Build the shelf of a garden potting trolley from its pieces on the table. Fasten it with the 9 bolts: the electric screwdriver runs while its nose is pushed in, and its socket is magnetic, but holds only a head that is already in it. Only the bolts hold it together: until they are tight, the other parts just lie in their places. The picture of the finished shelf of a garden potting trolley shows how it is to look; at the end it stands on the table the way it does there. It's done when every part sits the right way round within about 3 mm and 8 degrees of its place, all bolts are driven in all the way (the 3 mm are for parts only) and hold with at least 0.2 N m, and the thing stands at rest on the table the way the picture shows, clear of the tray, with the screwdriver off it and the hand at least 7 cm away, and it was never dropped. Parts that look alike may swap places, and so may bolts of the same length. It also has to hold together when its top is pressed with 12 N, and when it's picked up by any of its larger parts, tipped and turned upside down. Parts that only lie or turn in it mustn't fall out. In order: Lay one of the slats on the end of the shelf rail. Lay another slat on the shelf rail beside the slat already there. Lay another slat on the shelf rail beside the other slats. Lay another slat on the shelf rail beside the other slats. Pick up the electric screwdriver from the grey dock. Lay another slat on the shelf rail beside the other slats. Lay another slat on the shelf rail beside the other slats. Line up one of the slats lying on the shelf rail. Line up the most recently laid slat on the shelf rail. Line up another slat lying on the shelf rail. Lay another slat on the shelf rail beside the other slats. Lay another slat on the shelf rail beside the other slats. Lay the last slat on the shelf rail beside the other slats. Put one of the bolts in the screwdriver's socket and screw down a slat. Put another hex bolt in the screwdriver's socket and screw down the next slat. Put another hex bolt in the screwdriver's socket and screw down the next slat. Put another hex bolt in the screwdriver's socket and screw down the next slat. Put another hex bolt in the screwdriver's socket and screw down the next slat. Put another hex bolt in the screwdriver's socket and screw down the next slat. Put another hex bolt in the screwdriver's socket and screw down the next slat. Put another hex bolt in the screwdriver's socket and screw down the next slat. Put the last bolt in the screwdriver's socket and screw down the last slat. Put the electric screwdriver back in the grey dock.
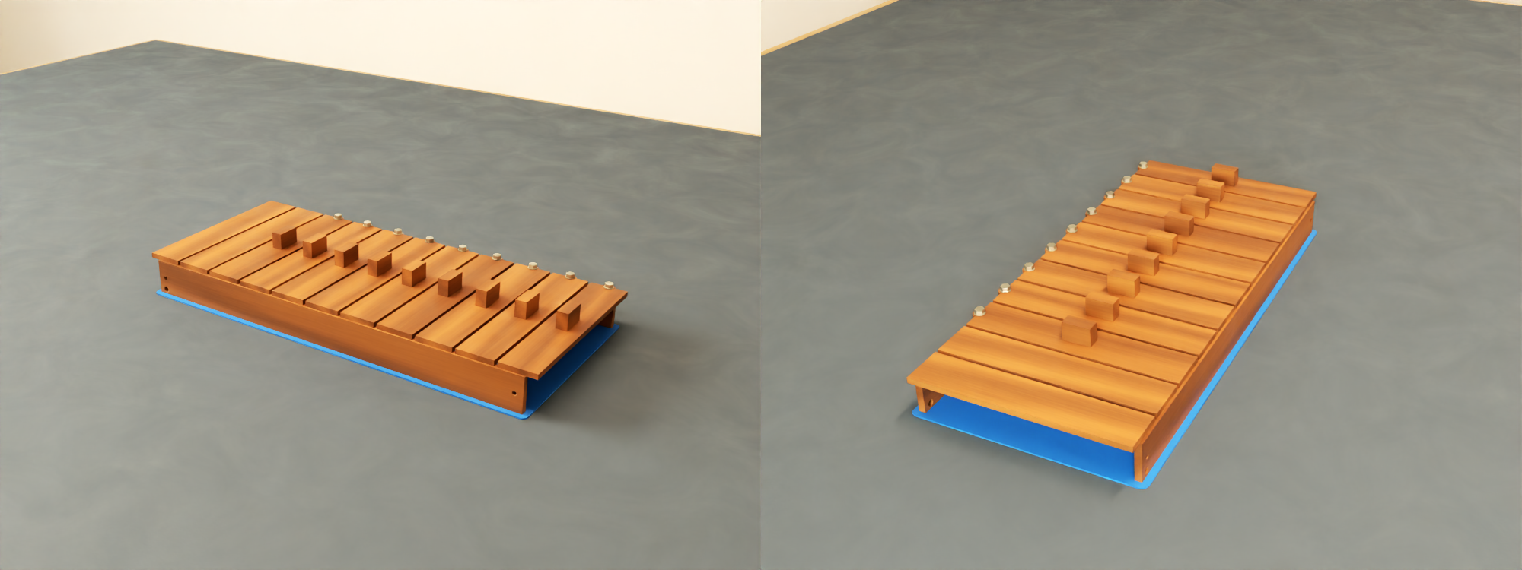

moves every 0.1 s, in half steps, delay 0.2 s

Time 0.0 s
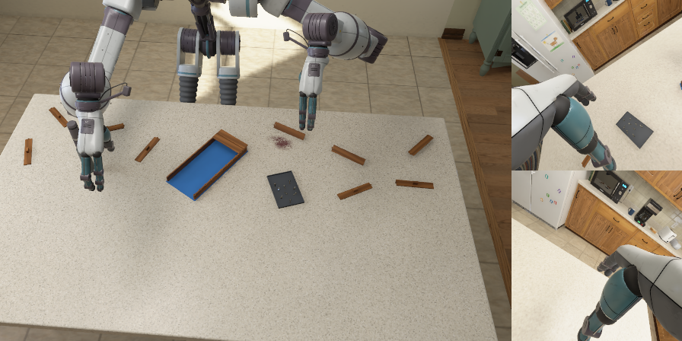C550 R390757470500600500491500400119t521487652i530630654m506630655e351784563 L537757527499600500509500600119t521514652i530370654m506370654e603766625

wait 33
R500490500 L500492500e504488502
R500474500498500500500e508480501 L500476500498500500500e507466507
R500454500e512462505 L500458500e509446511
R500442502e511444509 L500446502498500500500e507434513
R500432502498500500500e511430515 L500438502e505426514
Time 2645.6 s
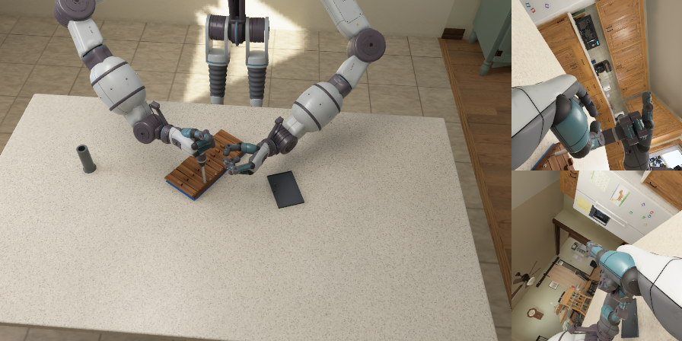C550 R471776518596496526526502403000t585617598i532544579m507543572e355708592 L471794510402481494495493600001t524457633i527426636m509446593e597758607

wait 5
R500498500
R500496500
hold
R500494498
hold
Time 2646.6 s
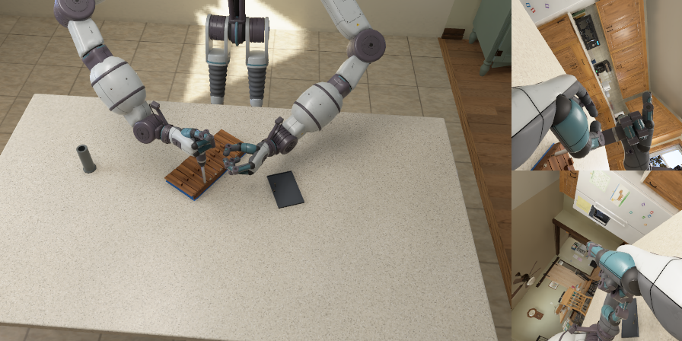C550 R471776518596496526526502404000t585617598i532544579m507543572e355708592 L471794510402481494495493600001t524457633i527426636m509446593e597758607

hold
hold
hold
hold
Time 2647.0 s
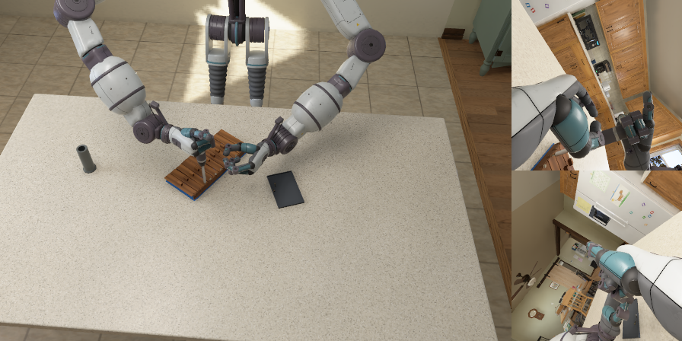C550 R471775517596495526526502404000t585617598i532544579m507543572e355708592 L471794510402481494495493600001t524457633i527426636m509446593e597758607

hold
R500500502
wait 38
R500500500
hold
R500500500
R500500500
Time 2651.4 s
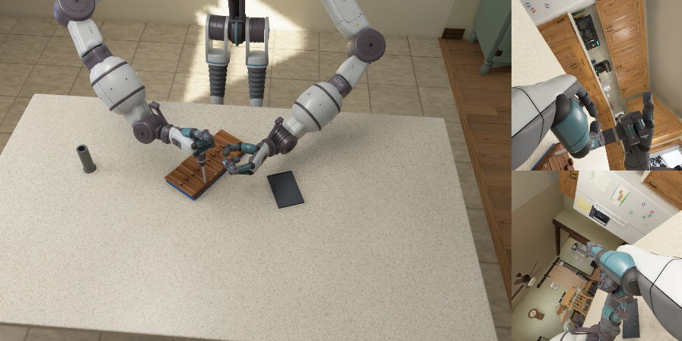C550 R471775518596495526526502403000t585617598i532544579m507543572e355708592 L471794510402481494495493600001t524457633i527426636m509446593e597758607

R500502500
hold
R500502500
hold
hold
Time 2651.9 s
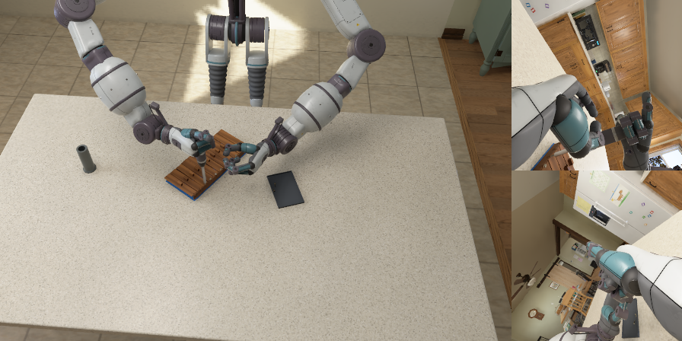C550 R471776517596495526526502404000t585617598i532544579m507543572e355709592 L471794510402481494495493600001t524457633i527426636m509446593e597758607

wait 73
R500498502
hold
R500500502
hold
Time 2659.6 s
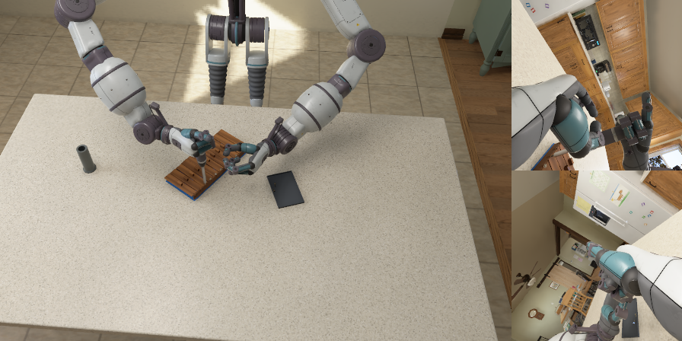C550 R471776518596495526526502404000t585617598i532544579m507543572e355709592 L471794510402481494495493600001t524457633i527426636m509446593e597758607

R498502500
hold
R500502500
hold
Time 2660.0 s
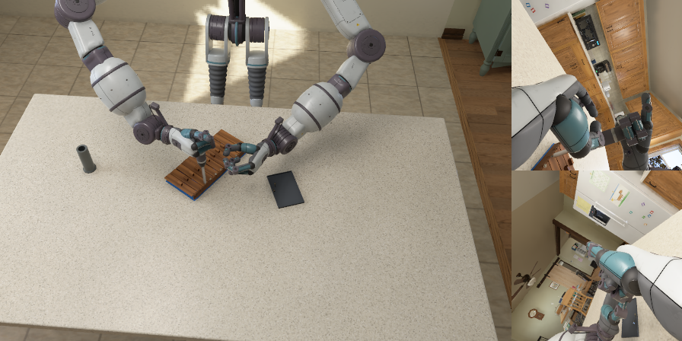C550 R470776518596495526526502403000t585617598i532544579m507543572e355709592 L471794510402481494495493600001t524457633i527426636m509446593e597758607

R502502502
hold
R500502500
hold
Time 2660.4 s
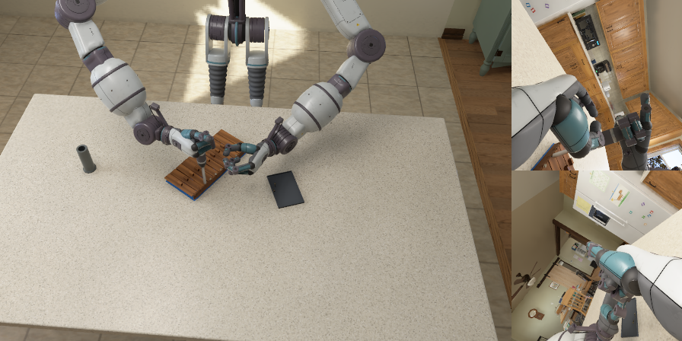C550 R471777518596495526526502404000t585617598i532544579m507543572e355709592 L471794510402481494495493600001t524457633i527426636m509446593e597758607

hold
hold
hold
hold
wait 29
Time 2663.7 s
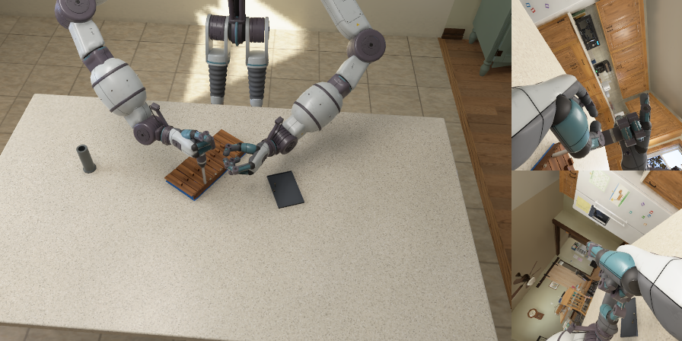C550 R471777518596495526526502403000t585617598i532544579m507543572e355709592 L471794510402481494495493600001t524457633i527426636m509446593e597758607

hold
hold
hold
hold
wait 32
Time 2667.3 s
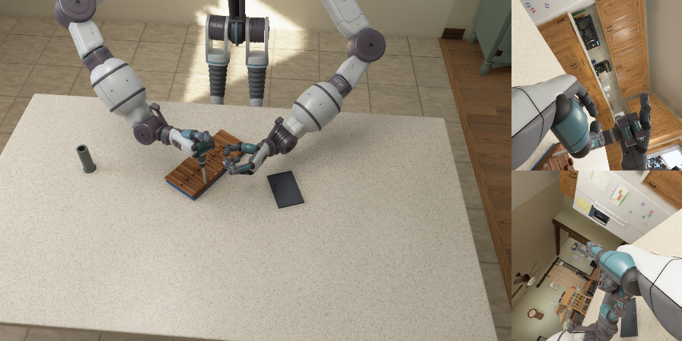C550 R471777518596495526526502403000t585617598i532544579m507543572e355709592 L471794510402481494495493600001t524457633i527426636m509446593e597758607

hold
hold
hold
hold
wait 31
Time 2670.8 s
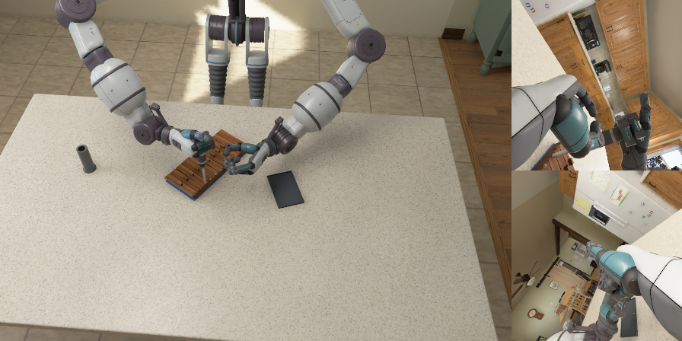C550 R471777518596495526526502403000t585617598i532544579m507543572e355709592 L471794510402481494495493600001t524457633i527426636m509446593e597758607

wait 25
R500502500
R500504500500500498500
R500506500
R500508500500500498500
R500508500
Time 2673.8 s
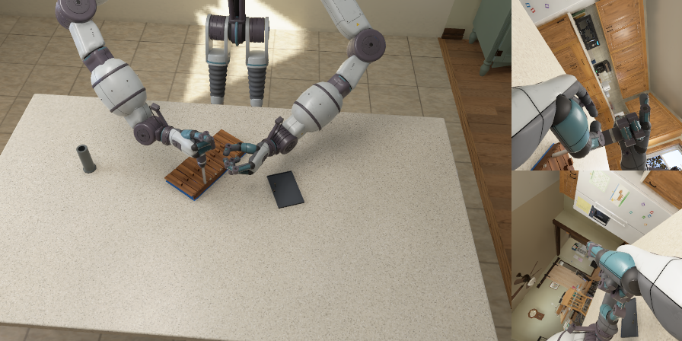C550 R471777518596495526526502403000t585617598i532544579m507543572e356710592 L471794510402481494495493600001t524457633i527426636m509446593e597758607

R500506500502500498500
R500506500
Li500501499
L500500500500500496500t500496500i500505500
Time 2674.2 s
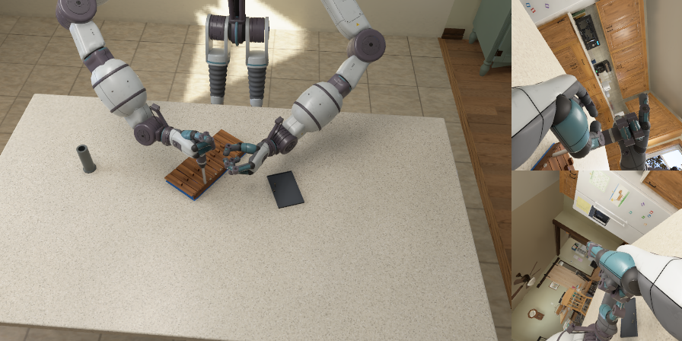C550 R471778518596495526526502403000t585617598i532544579m507542572e356710592 L471794510402481494495493600001t524457633i527426636m509446593e597758607

L498502504501500492500t500495500
L497506510502498482500i501505500
L496510518504498472500t500497500i501505500
L496508518504498474500t500497500e520508528
